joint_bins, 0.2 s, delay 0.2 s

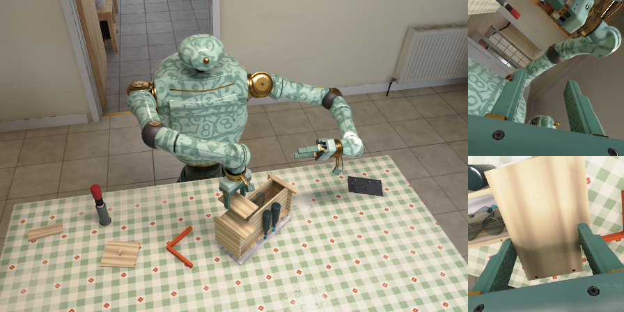R joints 108 -3 -95 61 -115 108 -7, 539 52 244, 0 1 -100, 58 -81 -1, 69. L joints 45 77 -40 92 -39 95 -1, 436 310 331, 0 -100 0, 50 0 86, 44. Torso joints 289. Base. Camera 1485 -148 1318, -73 15 -67, 19 98 1

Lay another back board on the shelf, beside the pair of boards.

128 127 128 127 128 128 128 138 128 128 128 127 128 129 127 102 128 128 147 128
